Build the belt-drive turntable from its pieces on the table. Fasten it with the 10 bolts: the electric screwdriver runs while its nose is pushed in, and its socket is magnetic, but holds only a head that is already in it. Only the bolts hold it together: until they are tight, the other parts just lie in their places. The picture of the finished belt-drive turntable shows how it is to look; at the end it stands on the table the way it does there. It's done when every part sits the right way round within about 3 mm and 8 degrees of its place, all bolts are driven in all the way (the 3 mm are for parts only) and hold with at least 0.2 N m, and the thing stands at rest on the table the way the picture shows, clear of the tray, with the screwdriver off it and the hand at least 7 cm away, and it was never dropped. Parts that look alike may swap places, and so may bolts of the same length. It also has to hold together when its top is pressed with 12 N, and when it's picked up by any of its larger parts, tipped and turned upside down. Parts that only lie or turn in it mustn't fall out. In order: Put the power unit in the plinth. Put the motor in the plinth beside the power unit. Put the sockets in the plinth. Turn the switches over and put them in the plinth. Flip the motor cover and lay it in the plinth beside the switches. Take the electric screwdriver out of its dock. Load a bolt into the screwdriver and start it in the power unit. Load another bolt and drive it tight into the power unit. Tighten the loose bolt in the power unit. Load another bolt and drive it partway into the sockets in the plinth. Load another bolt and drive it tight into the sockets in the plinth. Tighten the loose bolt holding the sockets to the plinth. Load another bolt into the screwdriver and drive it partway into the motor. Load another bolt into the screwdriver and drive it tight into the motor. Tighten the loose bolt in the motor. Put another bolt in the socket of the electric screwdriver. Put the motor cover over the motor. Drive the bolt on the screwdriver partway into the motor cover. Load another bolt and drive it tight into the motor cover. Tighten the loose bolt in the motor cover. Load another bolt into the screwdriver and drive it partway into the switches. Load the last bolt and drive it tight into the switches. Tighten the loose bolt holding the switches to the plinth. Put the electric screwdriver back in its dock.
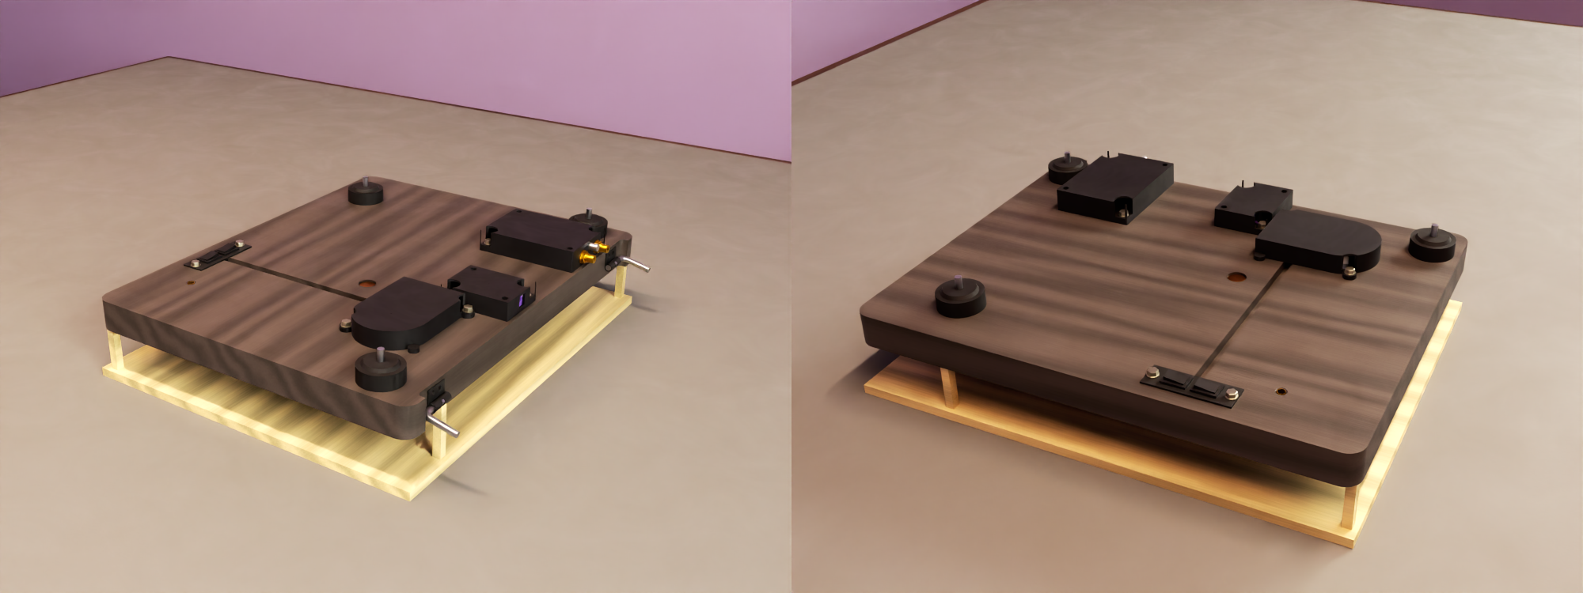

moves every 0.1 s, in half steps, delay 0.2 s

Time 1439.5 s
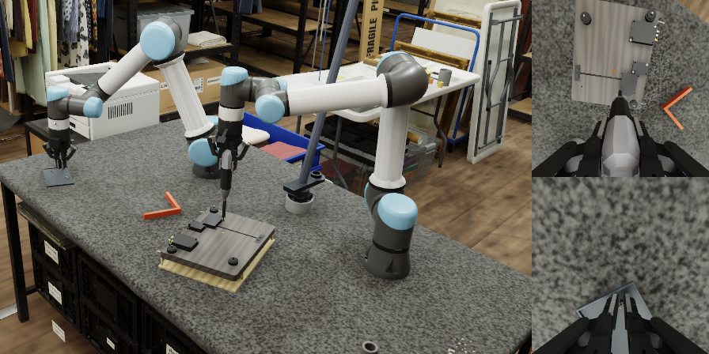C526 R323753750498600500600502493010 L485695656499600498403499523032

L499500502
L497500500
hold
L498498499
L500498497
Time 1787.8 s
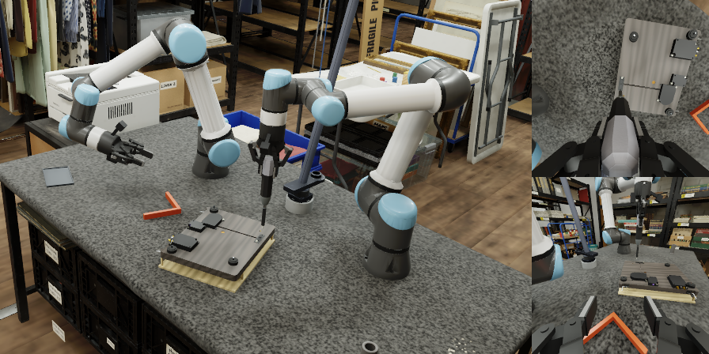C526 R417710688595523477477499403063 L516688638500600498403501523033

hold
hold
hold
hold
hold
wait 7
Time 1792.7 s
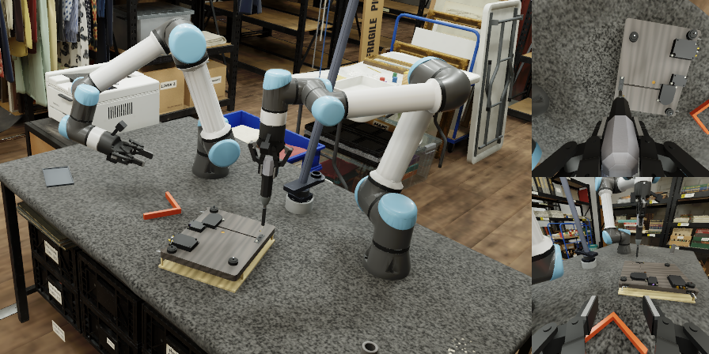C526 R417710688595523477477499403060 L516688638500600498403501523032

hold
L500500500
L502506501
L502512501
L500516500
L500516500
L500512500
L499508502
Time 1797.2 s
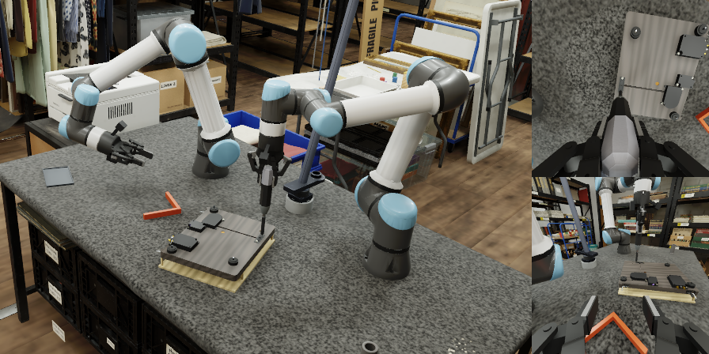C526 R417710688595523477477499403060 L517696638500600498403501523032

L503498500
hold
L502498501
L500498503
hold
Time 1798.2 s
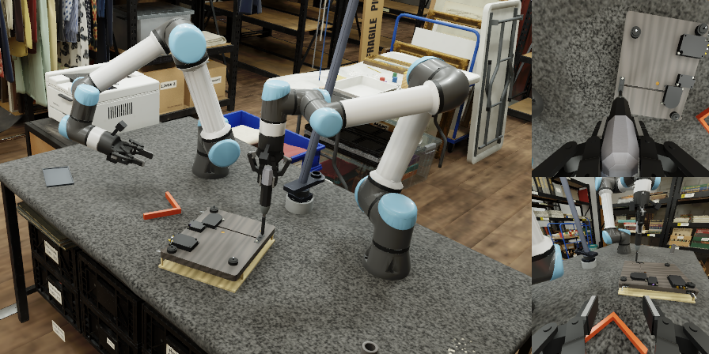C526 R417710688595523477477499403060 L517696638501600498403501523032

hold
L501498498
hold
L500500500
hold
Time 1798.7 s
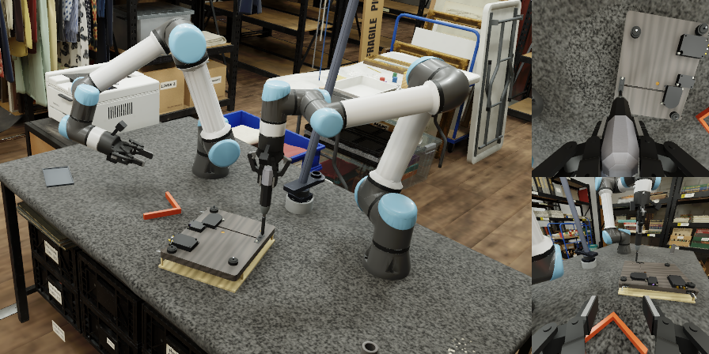C526 R417710688595523477477499403060 L517696638500600499403501523032

hold
hold
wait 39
L502498501
L502496501
hold
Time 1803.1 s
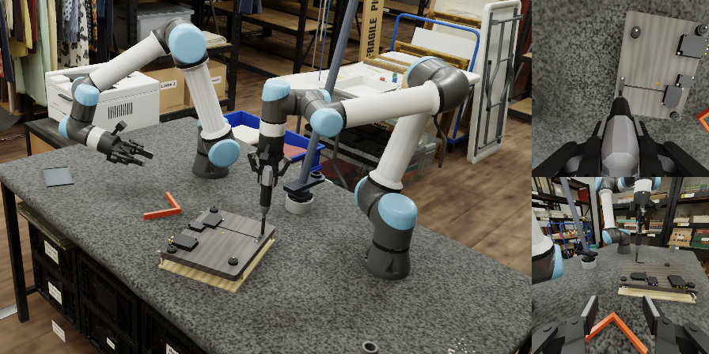C526 R417710688595523477477499403060 L517696638500600499403501523032

L503498500
L502500501
hold
L499498502
L499498502
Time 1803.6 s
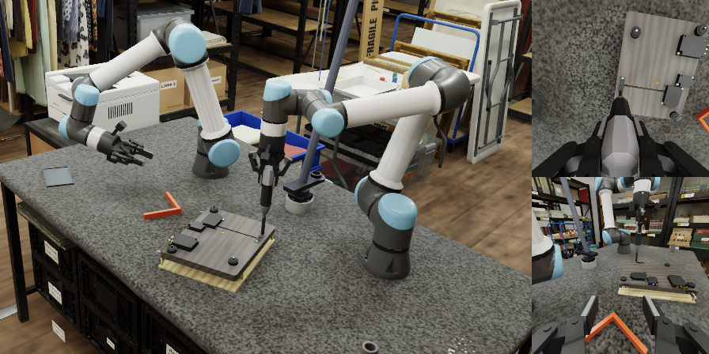C526 R417710688595523477477499403060 L517696638500600498403500523032

L497498500
hold
L498498499
L500500497
L500498497
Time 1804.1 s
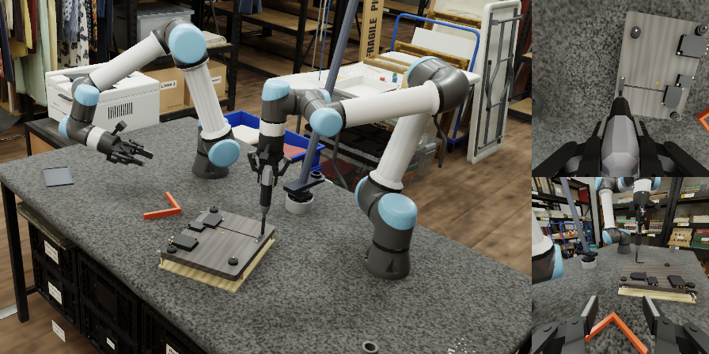C526 R417710688595523477477499403060 L517696638500600498403501523032

L501498498
L503498500
hold
L502500501
L500500503
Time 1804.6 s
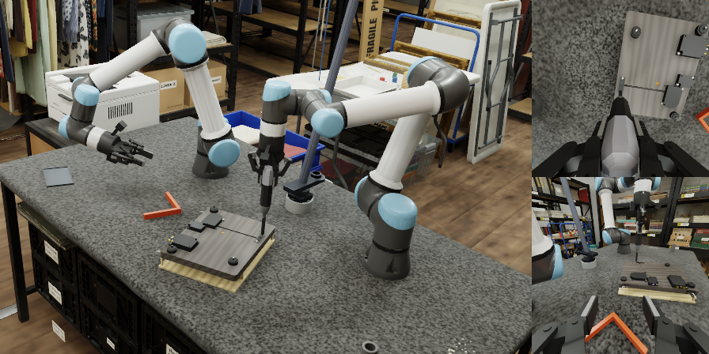C526 R417710688595523477477499403060 L517696638500600499403500523032

hold
hold
L498500499
hold
hold
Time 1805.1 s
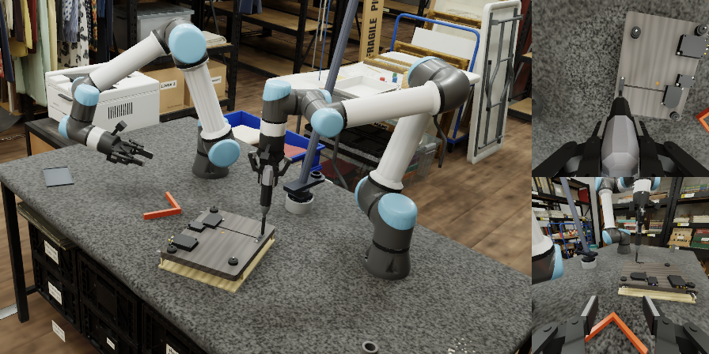C526 R417710688595523477477499403060 L517696638500600498403500523032

hold
hold
hold
hold
hold
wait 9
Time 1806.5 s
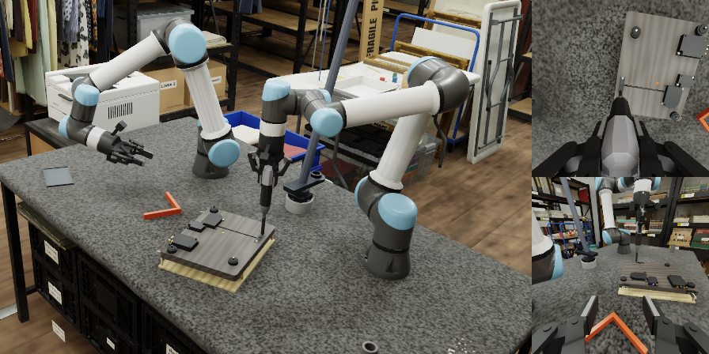C526 R417710688595523477477499403060 L517696638500600498403501523032

hold
hold
hold
hold
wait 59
L500498500
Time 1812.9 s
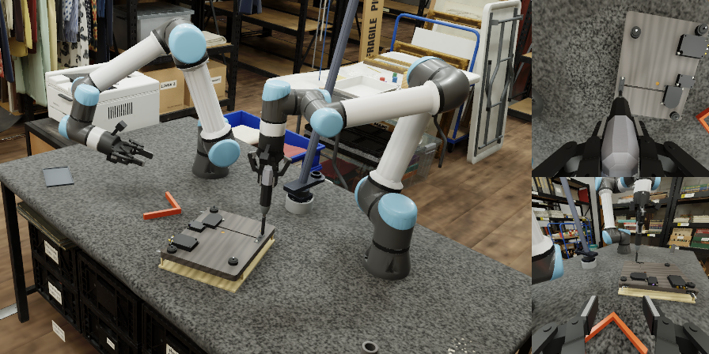C526 R417710688595523477477499403060 L517696638500600498403501523032

hold
L500496503
L500498503
L499498502
L498500499
L498500496
hold
L501498498
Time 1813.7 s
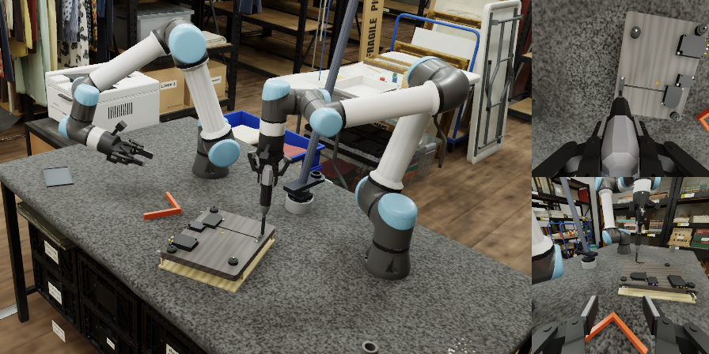C526 R417710688595523477477499403060 L517696638500600498403501523032

hold
L503498500
hold
L502498501
L500500503
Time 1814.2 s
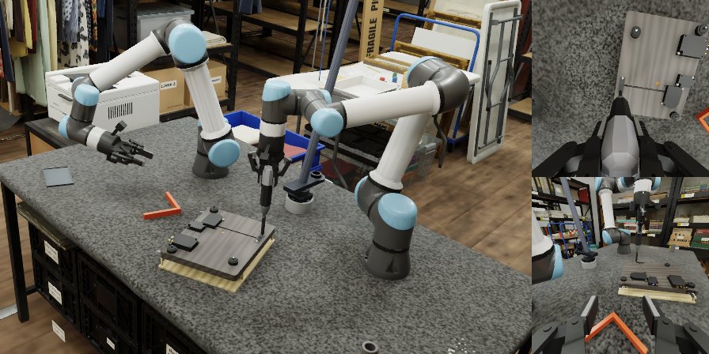C526 R417710688595523477477499403060 L517696638500600499403500523032

hold
L499500502
L497500500
hold
hold
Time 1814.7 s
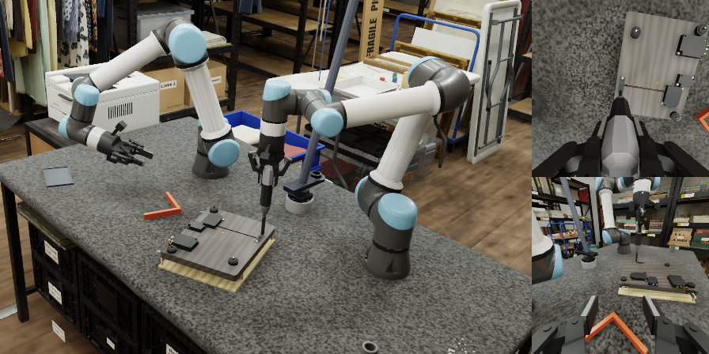C526 R417710688595523477477499403060 L517696638500600498403500523032

L501498498
hold
hold
hold
hold
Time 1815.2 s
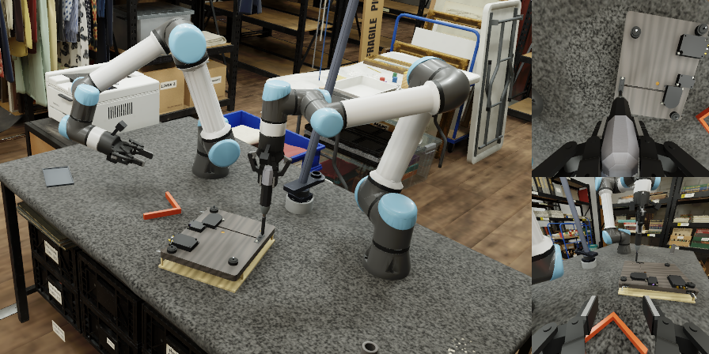C526 R417710688595523477477499403060 L517696638500600498403501523032

hold
hold
hold
hold
hold
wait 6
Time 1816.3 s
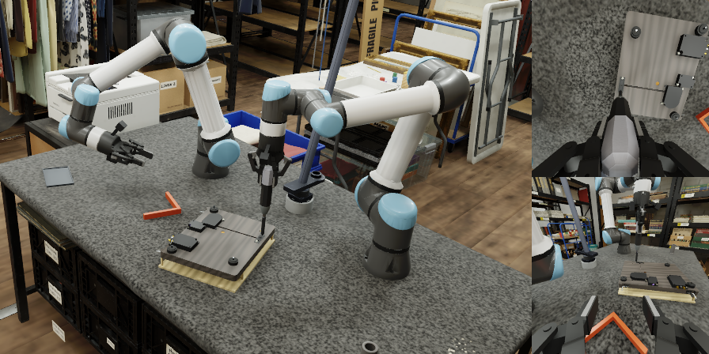C526 R417710688595523477477499403060 L517696638500600498403501523032

hold
hold
hold
hold
hold
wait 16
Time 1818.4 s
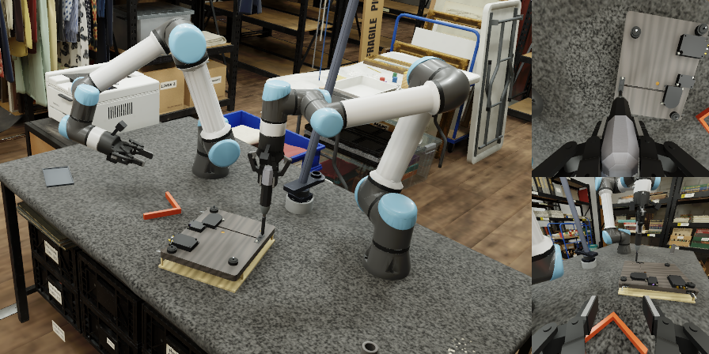C526 R417710688595523477477499403060 L517696638500600498403501523032

hold
hold
hold
hold
hold
hold
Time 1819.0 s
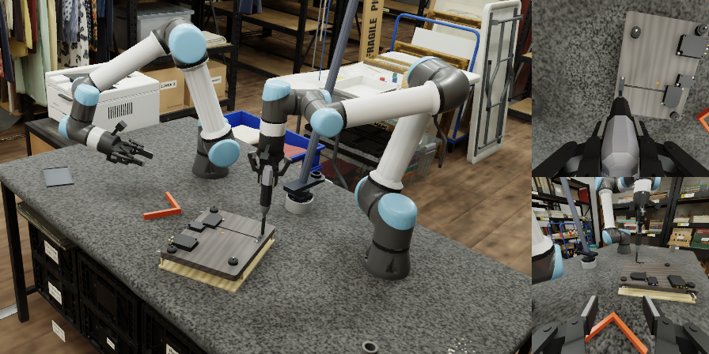C526 R417710688595523477477499403060 L517696638500600498403501523032

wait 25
L498500499
hold
L500498497
L501498498
L503498500
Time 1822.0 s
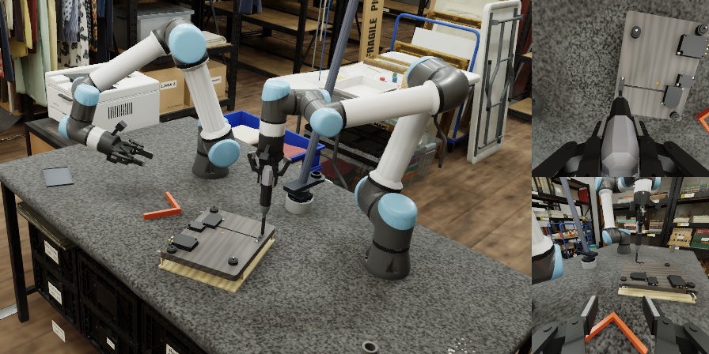C526 R417710688595523477477499403060 L517696638500600499403501523032

L504500501
L503500503
L500498503
L497500503
hold
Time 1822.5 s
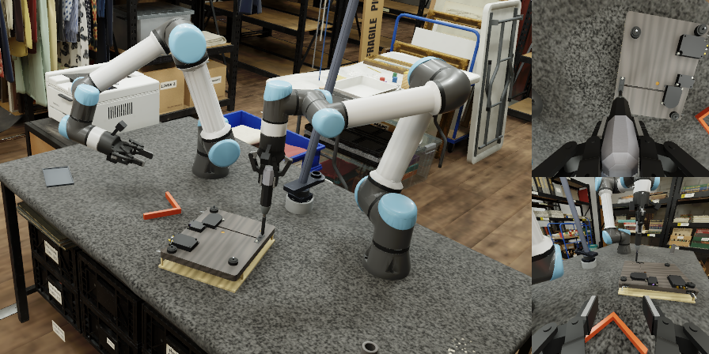C526 R417710688595523477477499403060 L517696638499600498403500523032

L497498500
L497498497
hold
L500500497
hold
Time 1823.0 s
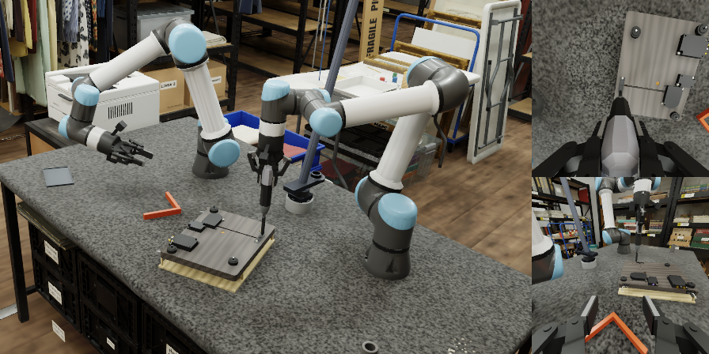C526 R417710688595523477477499403060 L517696638501600498403501523032

L501498498
L502498501
hold
hold
hold
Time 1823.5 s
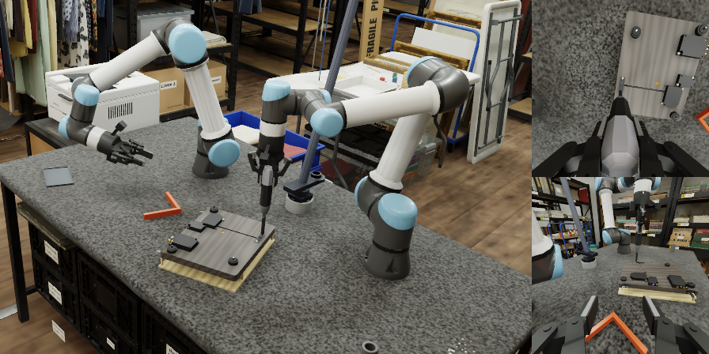C526 R417710688595523477477499403060 L517696638500600499403501523032

hold
hold
hold
hold
hold
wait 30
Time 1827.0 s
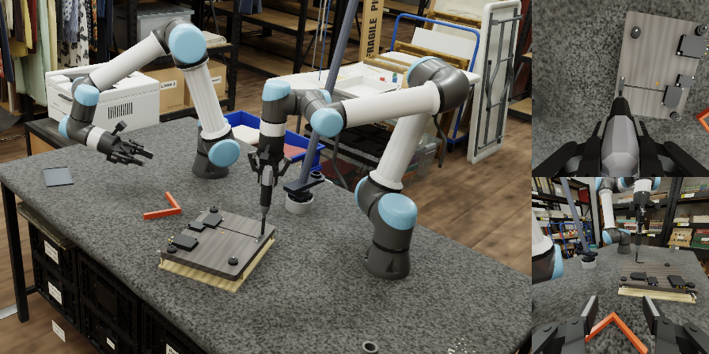C526 R417710688595523477477499403060 L517696638500600498403501523032

hold
hold
hold
hold
hold
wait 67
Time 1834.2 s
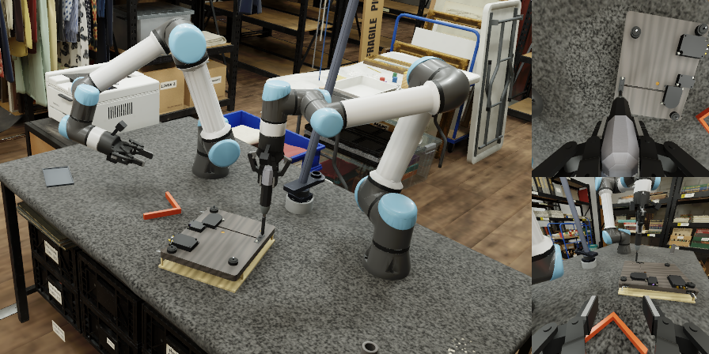C526 R417710688595523477477499403060 L517696638500600498403501523032

hold
hold
hold
hold
hold
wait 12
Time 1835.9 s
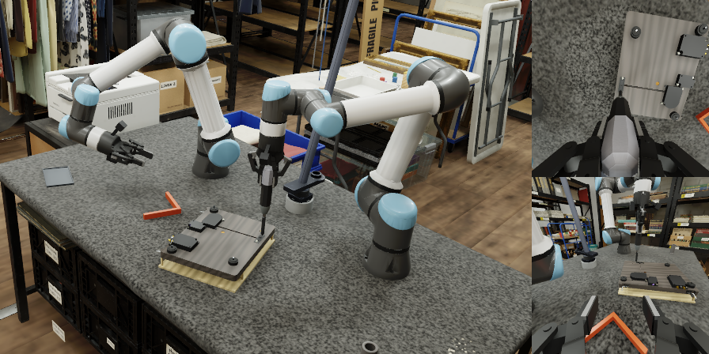C526 R417710688595523477477499403060 L517696638500600498403501523032

hold
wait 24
L500500500
L500506500
L500512500
hold
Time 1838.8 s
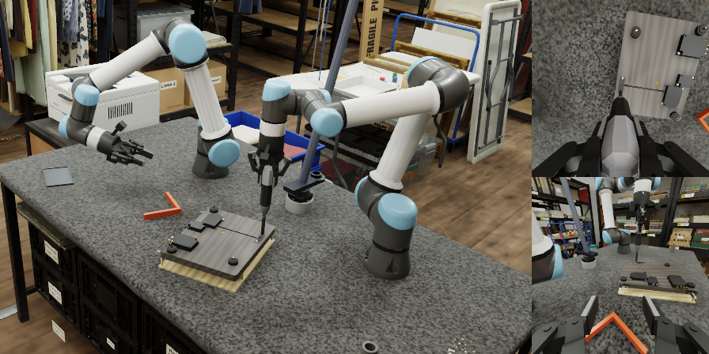C526 R417710688595523477477499403060 L517696638500600498403501523032

hold
hold
hold
hold
hold
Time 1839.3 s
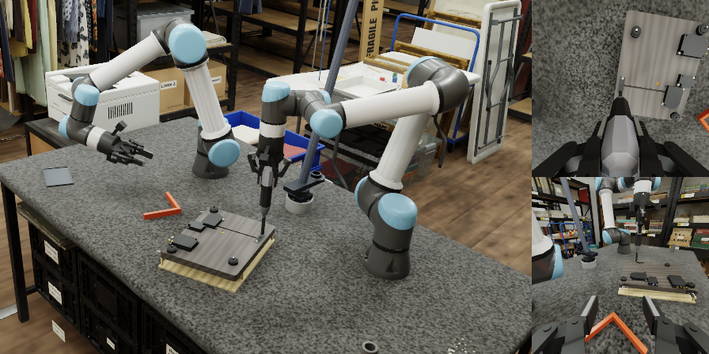C526 R417710688595523477477499403060 L517697638500600498403501523032

hold
hold
hold
hold
hold
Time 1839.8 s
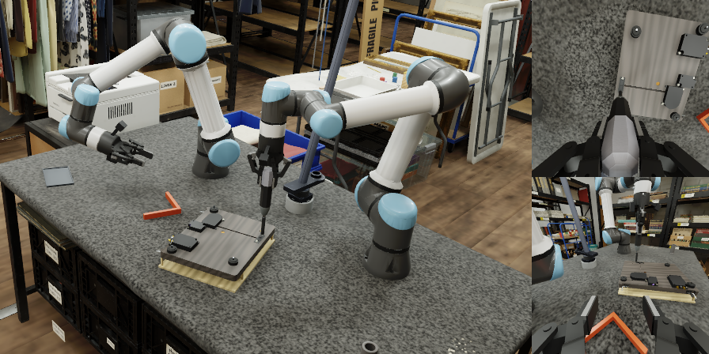C526 R417710688595523477477499403060 L517697638500600498403501523032

L502504501
L500500500
L500496500
L501496498
L502496501
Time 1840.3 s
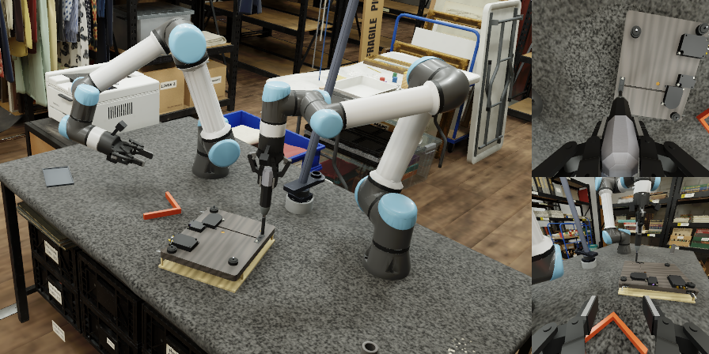C526 R417710688595523477477499403060 L517697638500600498403501523032

L500498500
L500500500
hold
hold
hold
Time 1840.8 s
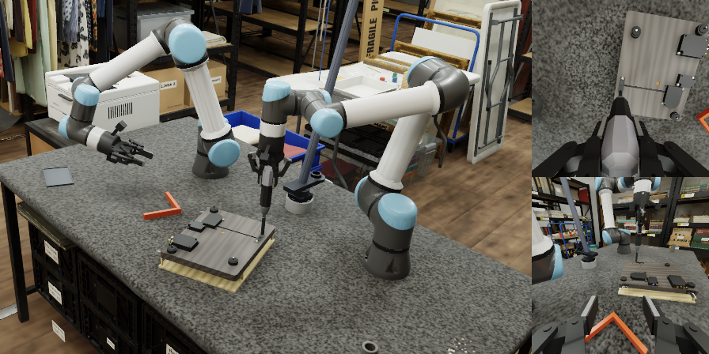C526 R417710688595523477477499403060 L517697638500600498403500523032

hold
hold
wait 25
L500504500
L500510500
L500510500
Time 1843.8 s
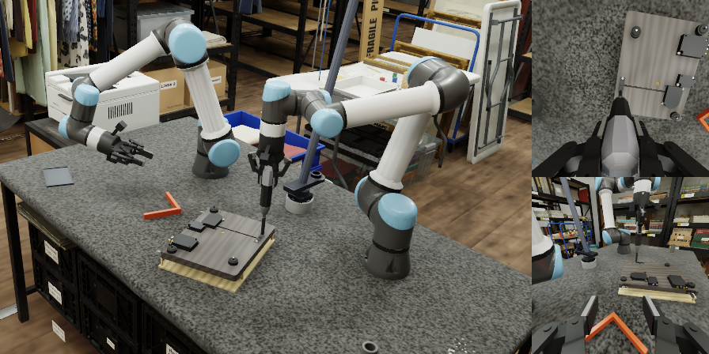C526 R417710688595523477477499403060 L517697638500600498403500523032

hold
hold
L500506500
hold
L500506500
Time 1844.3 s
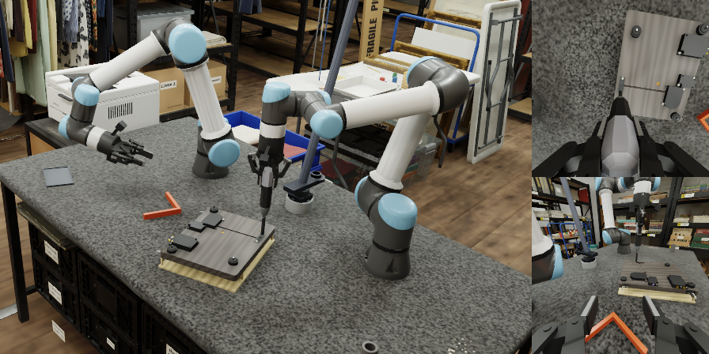C526 R417710688595523477477499403060 L517698638500600498403501523032

hold
L500506500
L500508500
hold
hold
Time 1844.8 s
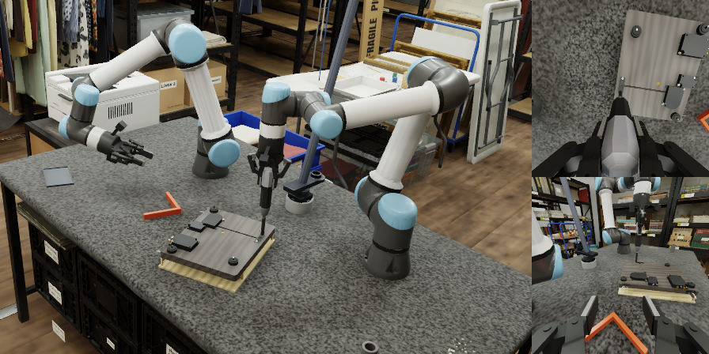C526 R417710688595523477477499403060 L517698638500600498403501523032

hold
hold
hold
hold
hold
